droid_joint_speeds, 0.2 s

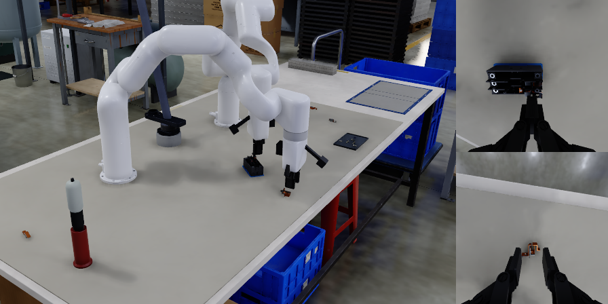R joints 45 38 -27 95 25 52 -1, 609 -89 67, -1 6 -100, 15 -99 -6, 33. L joints 33 11 8 131 -3 38 -84, 403 29 76, 0 1 -100, -79 61 0, 0. Camera 1234 -1352 788, -52 75 -41, 82 58 2

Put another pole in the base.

[0.00, 0.00, 0.00, 0.00, 0.00, 0.00, 0.00, 0.63, 0.00, 0.05, 0.00, 0.01, -0.01, -0.05, 0.01, 1.00]
